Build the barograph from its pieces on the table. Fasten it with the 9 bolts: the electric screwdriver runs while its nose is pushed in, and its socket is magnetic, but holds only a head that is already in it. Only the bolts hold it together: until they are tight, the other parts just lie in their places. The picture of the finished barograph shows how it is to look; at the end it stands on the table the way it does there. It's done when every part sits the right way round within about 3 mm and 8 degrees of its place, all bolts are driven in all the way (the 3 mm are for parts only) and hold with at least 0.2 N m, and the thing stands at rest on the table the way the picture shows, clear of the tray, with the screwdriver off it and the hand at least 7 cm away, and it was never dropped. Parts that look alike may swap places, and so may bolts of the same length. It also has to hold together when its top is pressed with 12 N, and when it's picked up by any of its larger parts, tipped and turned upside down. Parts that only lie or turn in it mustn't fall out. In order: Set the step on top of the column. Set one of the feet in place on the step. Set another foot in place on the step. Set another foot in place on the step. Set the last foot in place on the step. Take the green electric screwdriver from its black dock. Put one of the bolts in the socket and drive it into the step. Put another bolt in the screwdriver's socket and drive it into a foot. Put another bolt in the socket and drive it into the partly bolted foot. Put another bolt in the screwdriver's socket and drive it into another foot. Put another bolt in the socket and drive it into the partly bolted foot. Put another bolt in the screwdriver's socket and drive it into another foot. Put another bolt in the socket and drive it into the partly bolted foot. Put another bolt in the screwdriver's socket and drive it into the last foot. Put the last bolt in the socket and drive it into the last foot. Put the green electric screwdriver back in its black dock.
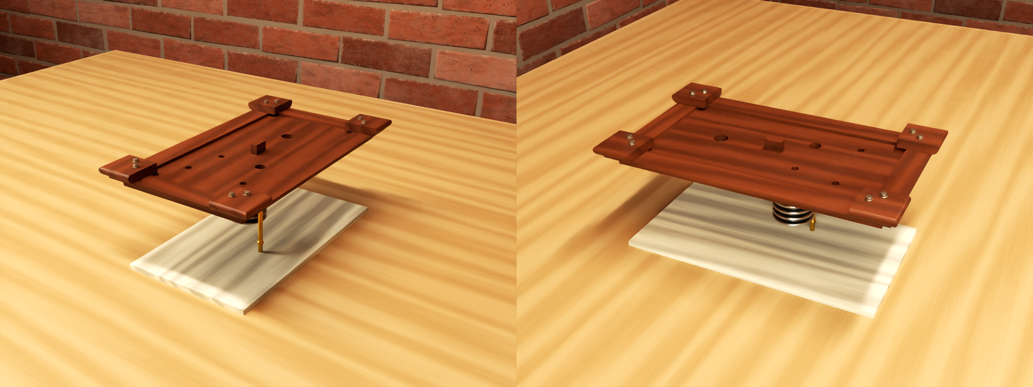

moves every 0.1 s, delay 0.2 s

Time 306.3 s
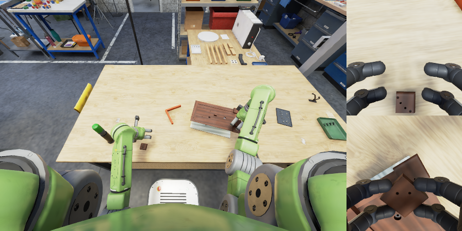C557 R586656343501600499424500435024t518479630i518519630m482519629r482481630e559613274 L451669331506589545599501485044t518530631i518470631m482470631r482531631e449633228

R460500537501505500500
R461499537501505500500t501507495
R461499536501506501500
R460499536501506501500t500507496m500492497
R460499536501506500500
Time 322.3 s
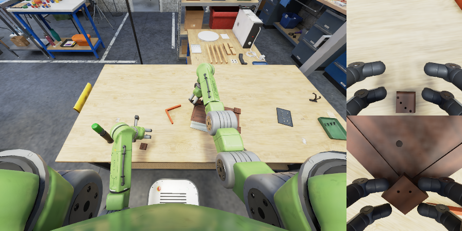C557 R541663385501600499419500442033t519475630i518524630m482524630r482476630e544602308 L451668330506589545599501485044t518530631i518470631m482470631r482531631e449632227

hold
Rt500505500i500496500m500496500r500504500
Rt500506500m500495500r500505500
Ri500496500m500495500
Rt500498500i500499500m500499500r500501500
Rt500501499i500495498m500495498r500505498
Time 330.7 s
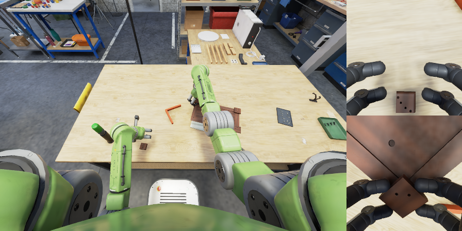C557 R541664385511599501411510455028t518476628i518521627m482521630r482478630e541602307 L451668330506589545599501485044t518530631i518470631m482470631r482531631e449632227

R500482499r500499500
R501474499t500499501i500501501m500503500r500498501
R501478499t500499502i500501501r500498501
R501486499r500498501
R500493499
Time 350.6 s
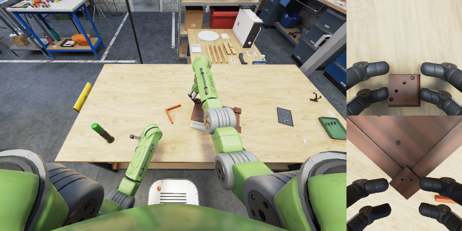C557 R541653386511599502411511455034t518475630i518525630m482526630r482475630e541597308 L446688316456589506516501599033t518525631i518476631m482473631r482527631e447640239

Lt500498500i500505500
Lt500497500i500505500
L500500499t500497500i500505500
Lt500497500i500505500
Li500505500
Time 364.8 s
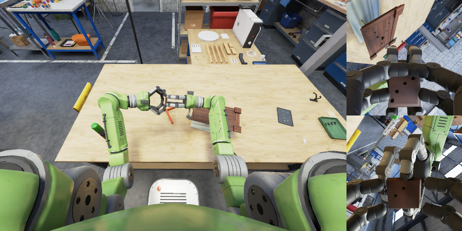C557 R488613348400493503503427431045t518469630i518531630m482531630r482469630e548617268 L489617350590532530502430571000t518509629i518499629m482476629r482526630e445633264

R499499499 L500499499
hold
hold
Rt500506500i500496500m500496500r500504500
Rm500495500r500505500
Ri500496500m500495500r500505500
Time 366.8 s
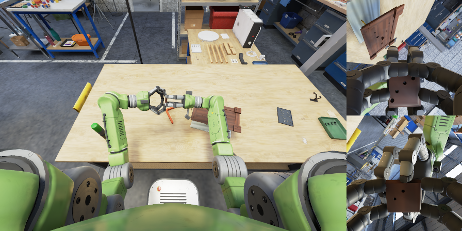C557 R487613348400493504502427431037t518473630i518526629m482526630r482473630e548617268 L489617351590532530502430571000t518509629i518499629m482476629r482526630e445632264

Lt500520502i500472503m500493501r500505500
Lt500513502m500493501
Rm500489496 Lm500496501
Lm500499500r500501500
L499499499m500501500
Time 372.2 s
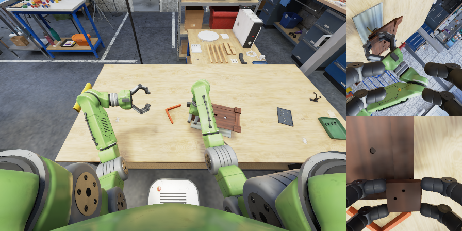C557 R530660350500600499470499405037t518474629i518526630m482526630r482474630e542616277 L469615351590532530502430571045t518531631i518469630m482470630r482531630e439630268

hold
Ri500488495
hold
hold
hold
hold
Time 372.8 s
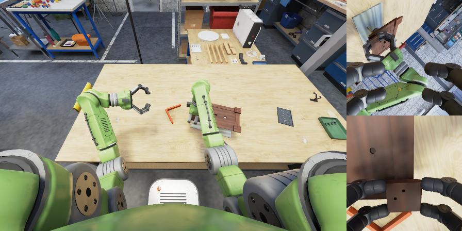C557 R530660350500600499470499405036t518474629i518526630m482527630r482474630e542616277 L469615351590532530502430571045t518531631i518469630m482470630r482531630e439630268

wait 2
R500500499500500499500
R500502500499499499500t500507497
R501502500498499499500
R501502500498500498500
R500503500
R500503499
R501503498
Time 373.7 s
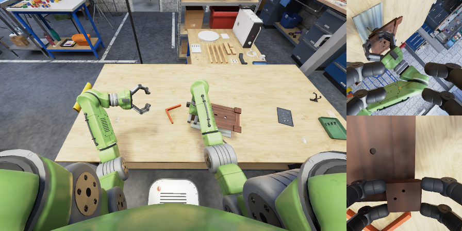C557 R530661351502600497470498405036t518474629i518526630m482527630r482474630e542615278 L469615351590532530502430571045t518531631i518469630m482470630r482531630e439630268

hold
R501501499
Rt501509497i500489496m500489497r500511497
hold
R500500499
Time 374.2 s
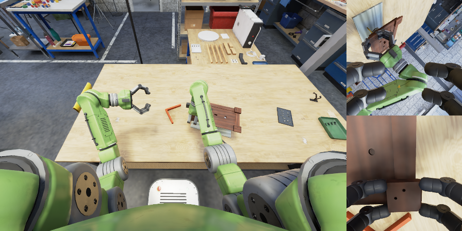C557 R530662351502600497470498405034t518474629i518525629m482525630r482476629e542616278 L469615351590532530502430571045t518531631i518469630m482470630r482531630e439630268

Ri500488496
Rt500504498i500494498m500494498r500506498
R500500499499500500500t499500500i500499500m500499500r500501500
Rt500499500i500501500m500501500r500499500
Rt500498500i500502500m500501500r500499500
Rt500497500i500503500m500502500r500498500
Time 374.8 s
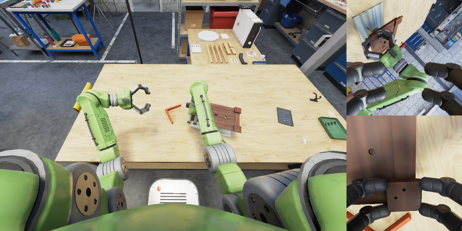C557 R530662351502600496470497405035t518474630i518526630m482526630r482475630e541616279 L469615352590532530502430571045t518531631i518469630m482470630r482531630e439630268

Rt500497500m500502500r500498500
Rr500498500
Rr500498500
Rr500498500
Rr500499500
R501497499
R501494499
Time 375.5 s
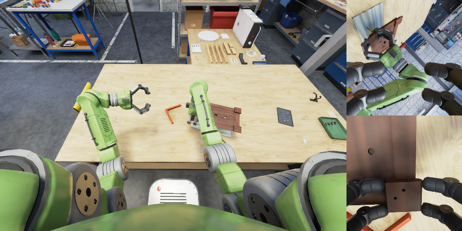C557 R530663351503600496470497405042t519471630i518529630m482529630r482472630e541616279 L469615351590532530502430571045t518531631i518469630m482470630r482531630e439630268

R501487499t500498500i500502500m500502500r500498500
R500478499r500497500
R500476499t500498501i500503501m500503500e500482502
R500483499 Le500502501
R500491499m500501500e500490501
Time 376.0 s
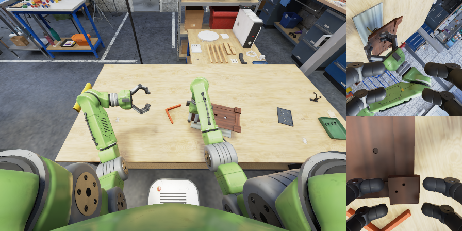C557 R530656351502600496470497405045t519469630i518530630m482530630r482470630e541611279 L469616351590532530502430571045t518531631i518469630m482470630r482531630e439629268

R500497499 Le499504502
Rr500499501
hold
hold
hold
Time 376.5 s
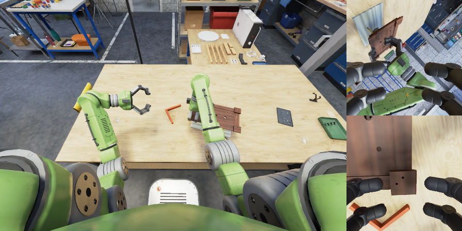C557 R530653351503600496470497405047t519468631i518532631m482532630r482468630e541609279 L469616351590532530502430571045t518531631i518469630m482470630r482531630e439631268

hold
hold
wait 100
R501494499e500493500 L500494498e500495500
R501486499 L500486499e500487500
R500480499 L501479499e500479500
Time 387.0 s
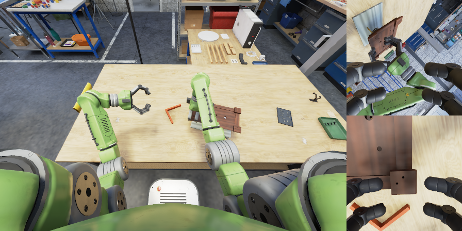C557 R530652351503600496470497405047t519468631i518532631m482532630r482468631e541608279 L469616351590532530502430571045t518531631i518469630m482470630r482531630e439631268

R500478498 L501478498e500478500
R501480498 L501481498e500481500
R501488499 L500488499
hold
hold
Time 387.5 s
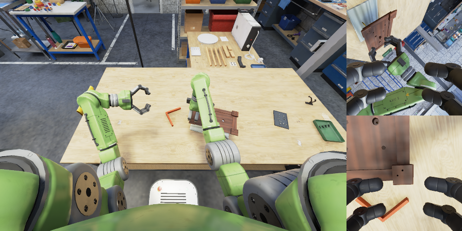C557 R530652351503600496470497405047t519468631i518532631m482532630r482468631e541608279 L469616351590532530502430571045t518531631i518469630m482470630r482531630e439631268

hold
hold
hold
B499498500
B495490500
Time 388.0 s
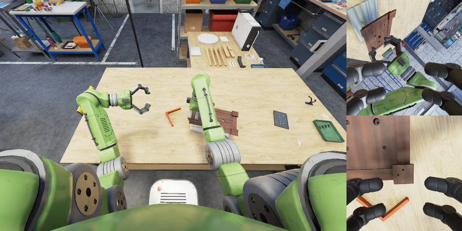C557 R530652351503600496470497405047t519468631i518532631m482532630r482468631e541608279 L469615351590532530502430571045t518531631i518469630m482470630r482531630e439631268

B489478500
B483465500
B478455500
B476450500
B476449500
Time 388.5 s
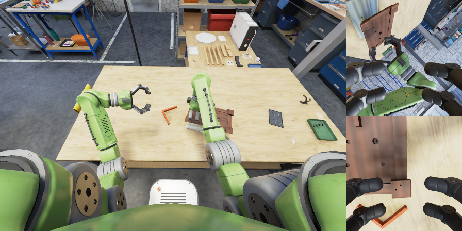C557 R531652350503600496470497405047t519468631i518532631m482532630r482468631e544608278 L470615351590532530502430571045t518531631i518469630m482470630r482531630e441631267

B478454500
B482464500
B488476500
R494499501 B495490500
hold
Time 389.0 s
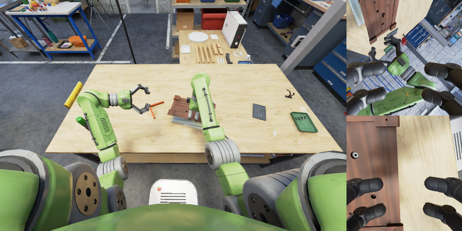C556 R528652351502600496470497405047t519468631i518532631m482532630r482468631e539608281 L468615352590533530502430571045t518531631i518469630m482470630r482531630e436631270

hold
hold
hold
hold
hold
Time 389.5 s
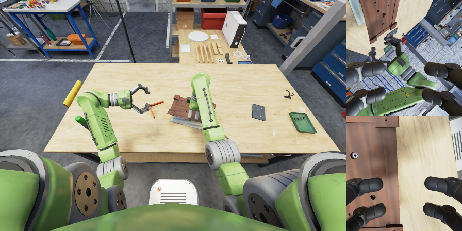C557 R530652350503600496470497405047t519468631i518532631m482532630r482468631e542608279 L469615351590532530501430571045t518531631i518469630m482470630r482531630e440631268

hold
hold
hold
hold
hold
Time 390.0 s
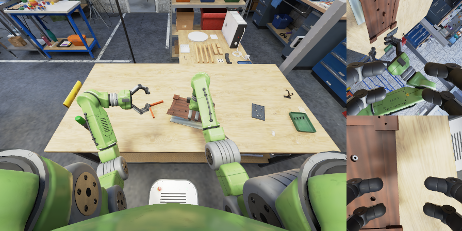C557 R530652351503600496470497405047t519468631i518532631m482532630r482468631e542608279 L469615351590532530502430571045t518531631i518469630m482470630r482531630e439631268

hold
hold
L499500500499499500500
L496501501497498500500
L490505503492496501500
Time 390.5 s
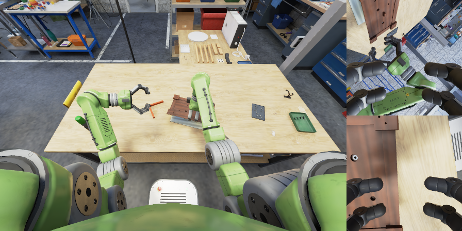C557 R530652351503600496470497405047t519468631i518532631m482532630r482468631e541608279 L468615352590533530501430572045t518531631i518469630m482470630r482531630e439631269

L483509507486492502500
L474514511480487502500
L465517514475483503500
L460519516472479503500
L458521517471476502500
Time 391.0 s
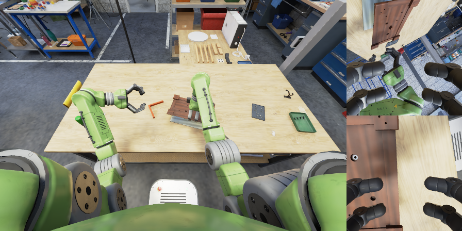C557 R530652351503600496470497405047t519468631i518532631m482532630r482468631e541608279 L456622357582545534488455589045t518531631i518469630m482470630r482531630e435628272

L457520514471474502500
L457518511472473502500
L456515506473473502500
L454511501473472501500t500501499i500499500m500499500
L453510498474471501500
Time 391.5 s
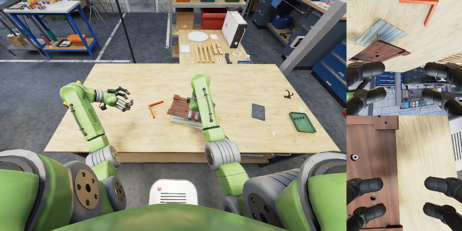C557 R530652351503600496470497405047t519468631i518532631m482532630r482468631e541608279 L432634364564567538445504584045t518531631i518469630m482470630r482531630e429621278

L452510496475470502500r500501500
L453509496477469503500
L453508496478468503500
L454508494479467503500
L454507492481467504500m500499500
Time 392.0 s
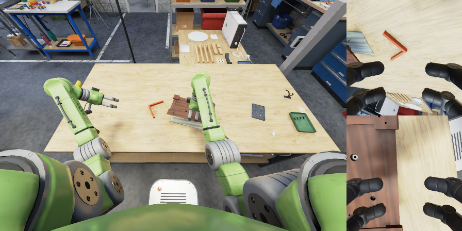C557 R530652351503600496470497405047t519468631i518532631m482532630r482468631e542608279 L405640363542585532411532531047t518532630i518469630m482469630r482532630e422613283

L455505488482466504500
L455502484482465504500
L456499481483465505500
L457498478483465505500
L459498477485466506500
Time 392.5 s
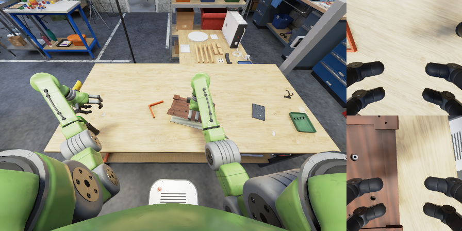C557 R530652351503600496470497405047t519468631i518532631m482532630r482468631e542608279 L376643355518597518415524454047t518532630i518469630m482468630r482532630e415605287

L461498478487468507500e488492505
L468499482490473507500
L476499486493480506500
L486499491496488505500
L495500495498494503500
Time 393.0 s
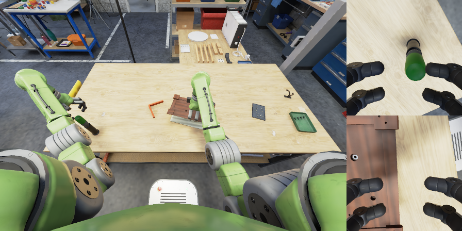C557 R530651351503600496470497405047t519468631i518532631m482532630r482468631e542607279 L358642346504600504445505417047t518532630i518469630m482468630r482532630e408598289

L499498498499498501500
hold
hold
hold
hold
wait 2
